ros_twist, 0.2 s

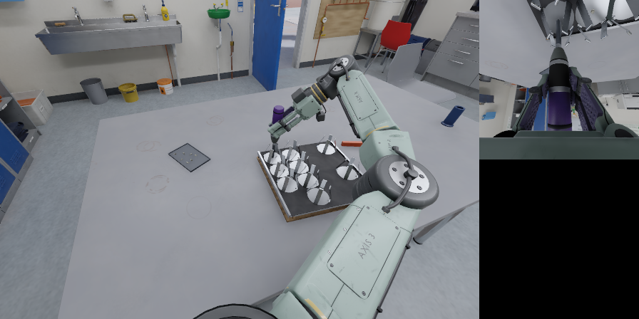R 816 -146 165, 2 71 -71, -100 4 1, 32. Base. Camera 239 -4 547, 74 -3 -67, -4 -100 0

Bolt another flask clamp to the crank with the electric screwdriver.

twist: {linear: {x: -0.001, y: -0.001, z: -0.011}, angular: {x: 0.00, y: 0.00, z: 0.00}}
gripper: {position: 0.020}
cmd_vel: {linear: {x: 0.000, y: 0.000}, angular: {z: 0.00}}
